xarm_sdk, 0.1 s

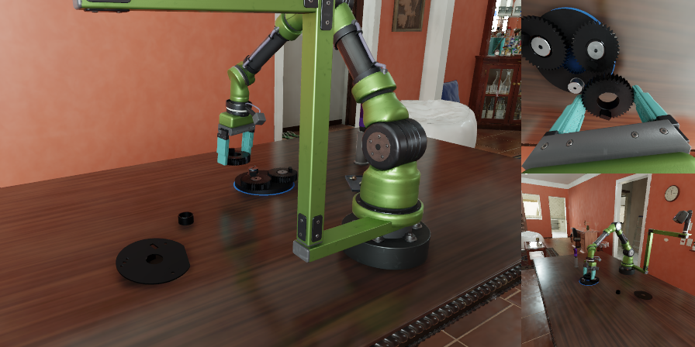R 469 76 847, 13 4 -99, -31 95 0, 83. Camera -494 604 1175, 80 -51 -33, -54 -84 0
arm.set_servo_cartesian([468.9, 76.2, 846.6, 179.9, 7.8, -162.2])
arm.set_gripper_position(754)

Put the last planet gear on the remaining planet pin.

arm.set_servo_cartesian([480.3, 31.7, 842.5, 180.5, 7.9, -163.3])
arm.set_gripper_position(663)
